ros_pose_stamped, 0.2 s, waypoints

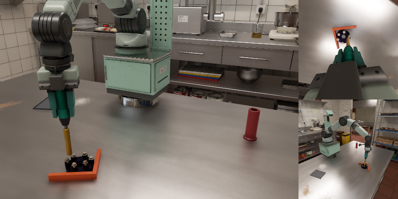R 587 79 189, -1 0 -100, 56 -83 0, 33. Camera 1083 568 480, -84 -40 -36, -42 91 0
pose: {position: {x: 0.5869, y: 0.0785, z: 0.1889}, orientation: {x: 0.957, y: 0.291, z: -0.007, w: 0.000}}
gripper: {position: 0.0330}

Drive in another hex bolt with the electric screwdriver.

pose: {position: {x: 0.5945, y: 0.0810, z: 0.1889}, orientation: {x: 0.957, y: 0.291, z: -0.006, w: 0.001}}
gripper: {position: 0.0000}
